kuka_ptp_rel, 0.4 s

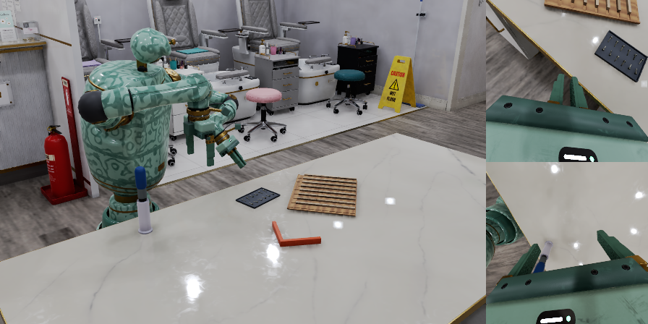R joints 148 64 -122 106 -108 115 -51, 464 -362 281, 0 0 -100, 76 -65 0, 110. L joints 72 41 -90 134 54 -109 122, 463 119 63, 65 -6 -76, -10 -100 0, 13. Torso joints 239. Base. Camera 953 -1647 816, -25 89 -38, 96 26 0

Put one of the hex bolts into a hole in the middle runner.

R: PTP_REL {A1 0.11, A2 0.16, A3 -0.03, A4 0.11, A5 -0.06, A6 0.06, A7 -0.06}
L: PTP_REL {A1 0.00, A2 -0.09, A3 0.00, A4 0.08, A5 0.09, A6 -0.26, A7 0.16}
SET_base({forward 44.6, left 70.3, turn_left -13.14})
